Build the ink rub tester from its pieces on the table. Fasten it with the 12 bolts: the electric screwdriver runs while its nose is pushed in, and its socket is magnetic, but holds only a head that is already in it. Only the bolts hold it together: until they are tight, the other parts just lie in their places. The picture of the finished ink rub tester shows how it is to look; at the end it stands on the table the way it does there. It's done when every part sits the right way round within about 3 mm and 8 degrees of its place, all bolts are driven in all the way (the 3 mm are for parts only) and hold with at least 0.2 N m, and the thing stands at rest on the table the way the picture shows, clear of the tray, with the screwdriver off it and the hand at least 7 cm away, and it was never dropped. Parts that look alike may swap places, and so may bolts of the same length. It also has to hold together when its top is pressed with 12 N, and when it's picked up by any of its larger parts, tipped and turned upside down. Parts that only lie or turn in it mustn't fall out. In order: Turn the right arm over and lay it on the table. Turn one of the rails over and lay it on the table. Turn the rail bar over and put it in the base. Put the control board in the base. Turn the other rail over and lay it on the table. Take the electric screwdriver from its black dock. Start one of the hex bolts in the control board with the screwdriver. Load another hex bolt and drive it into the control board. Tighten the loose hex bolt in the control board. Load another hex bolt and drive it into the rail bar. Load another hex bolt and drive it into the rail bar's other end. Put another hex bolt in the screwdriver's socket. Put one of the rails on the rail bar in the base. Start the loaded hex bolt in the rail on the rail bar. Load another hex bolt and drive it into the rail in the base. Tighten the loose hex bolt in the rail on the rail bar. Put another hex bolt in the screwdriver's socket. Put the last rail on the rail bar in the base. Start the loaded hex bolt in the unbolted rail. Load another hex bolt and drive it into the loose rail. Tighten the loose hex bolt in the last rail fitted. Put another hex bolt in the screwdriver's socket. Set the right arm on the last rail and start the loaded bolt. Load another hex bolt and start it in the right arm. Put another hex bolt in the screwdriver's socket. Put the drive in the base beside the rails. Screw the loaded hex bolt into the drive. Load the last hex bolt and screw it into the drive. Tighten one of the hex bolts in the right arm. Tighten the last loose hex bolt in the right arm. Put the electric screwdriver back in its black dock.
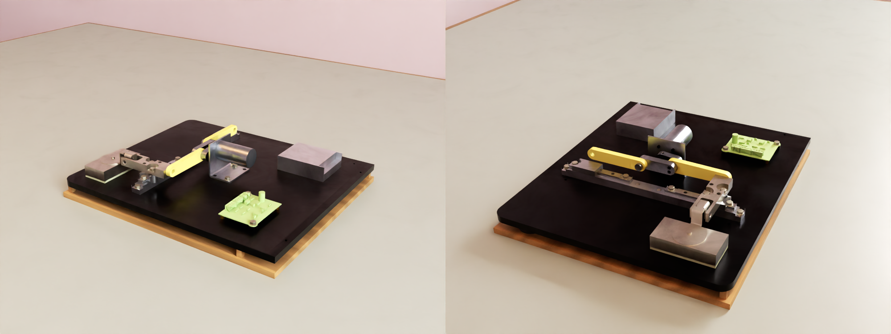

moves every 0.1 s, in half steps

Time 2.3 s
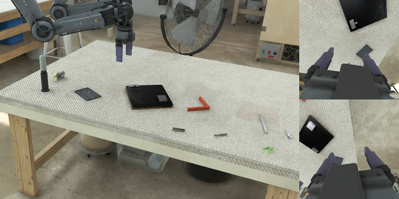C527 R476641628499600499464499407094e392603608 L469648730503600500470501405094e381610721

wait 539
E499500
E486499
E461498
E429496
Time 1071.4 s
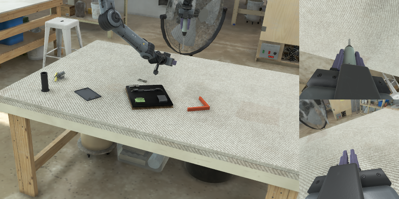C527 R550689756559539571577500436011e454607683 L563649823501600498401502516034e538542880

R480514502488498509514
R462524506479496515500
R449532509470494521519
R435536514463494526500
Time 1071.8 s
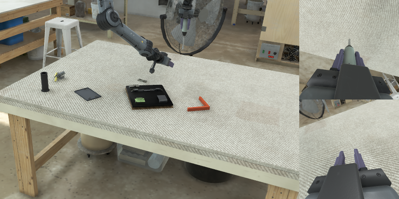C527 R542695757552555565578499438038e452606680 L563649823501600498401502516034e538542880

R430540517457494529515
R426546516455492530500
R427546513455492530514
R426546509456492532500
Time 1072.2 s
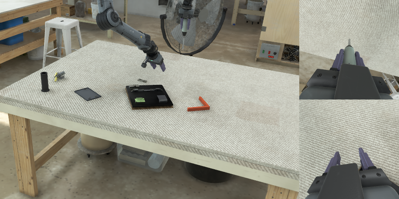C527 R525705759534583544582497443066e453607681 L563649823501600498401502516034e538542880

R426542507456492532515
R424542508455492530500
R429538511457494528510
R437534511463494526500
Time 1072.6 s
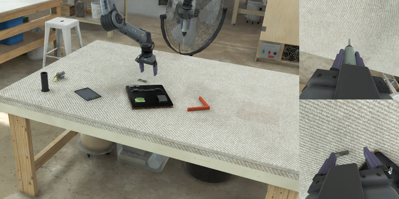C527 R507714759511598515586498448090e457611691 L563649823501600498401502516034e538542880

R453526508470496521504
R466516503479496515500e515510544
R478508503488498509500
hold
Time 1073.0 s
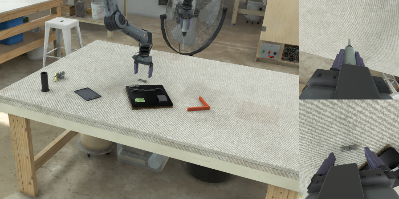C527 R499717760500600498587499451094e459613700 L563649823501600498401502516034e538543880

hold
R500500500500500502500
hold
hold
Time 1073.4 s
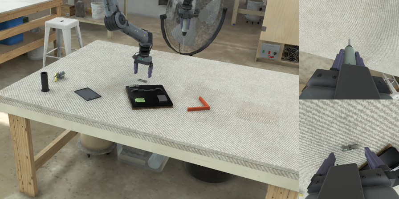C527 R499717760499600498587500451094e459613701 L563649823501600498401502516034e538542880

hold
hold
hold
hold
hold
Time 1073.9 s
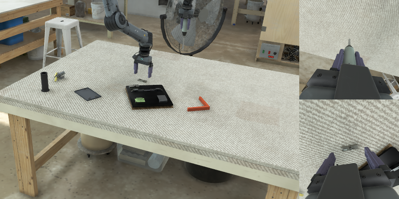C527 R499718760499600498587500451094e459613701 L563649823501600498401502516034e538542880

hold
hold
hold
hold
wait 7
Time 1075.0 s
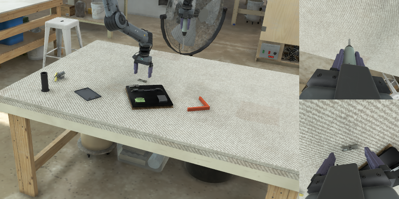C527 R499718760499600498587500451094e459613701 L563649823501600498401502516034e538542880

hold
hold
hold
hold
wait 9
